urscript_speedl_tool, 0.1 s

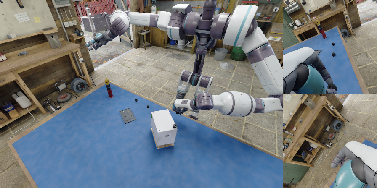R -369 304 894, -83 32 -46, -25 53 81, 55, tips 22 8 154, 22 113 155, 8 54 93. L 237 740 673, -7 98 19, 90 14 -41, 4, tips 22 -41 153, 24 -74 154, 9 -56 78. Base. Camera 843, -3 64 77, 100 5 0

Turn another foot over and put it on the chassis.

speedl(in_tool([-0.192, -0.122, -0.002, 0.44, -0.41, -0.09]), a=5) # right
rq_move(166) # right
set_thumb([0.000, 0.029, 0.001]) # right
set_index([0.000, -0.034, 0.000]) # right
set_middle([0.000, 0.000, 0.000]) # right
speedl(in_tool([0.006, -0.033, -0.144, 0.49, 0.49, -0.11]), a=5) # left
rq_move(255) # left
set_thumb([0.000, 0.000, 0.000]) # left
set_index([0.000, 0.000, 0.000]) # left
set_middle([0.000, 0.000, 0.000]) # left
set_base([0.000, 0.000, 0.00])
